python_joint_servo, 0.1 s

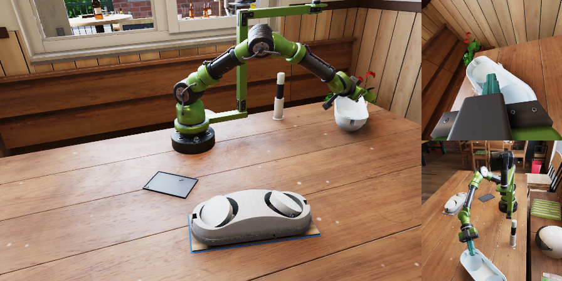R joints -44 51 33 82 55 35 -102, 115 630 147, -43 79 -44, 90 33 -29, 0. Camera 967 -203 556, -84 24 -49, 30 95 -5
arm.servo_j([-0.776, 0.886, 0.582, 1.428, 0.966, 0.607, -1.782])
arm.gripper.move(0.000)

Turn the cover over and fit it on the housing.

arm.servo_j([-0.798, 0.948, 0.586, 1.405, 1.078, 0.516, -1.821])
